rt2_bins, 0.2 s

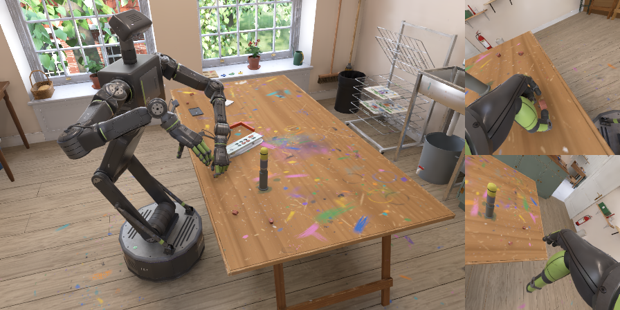R 444 -377 321, 0 0 -100, 100 0 0, 96, tips 15 -12 123, 21 106 124, 4 106 125, -13 107 122, -28 104 102. L 404 -75 18, -27 -16 -95, -50 86 0, 22, tips 16 -21 106, 17 -72 108, 6 -44 74, -10 -40 66, -22 -39 60. Base. Camera 853 -1303 980, -23 81 -55, 97 25 -3

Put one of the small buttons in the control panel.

0 128 128 128 128 128 128 0 128 128 128 128 128 128 128 128 128 128 128 128 128 128 128 129 127 124 128 128 134 198 128 128 128 128 128 128 128 128 128 128 128 128 128 128 128 128 128 128
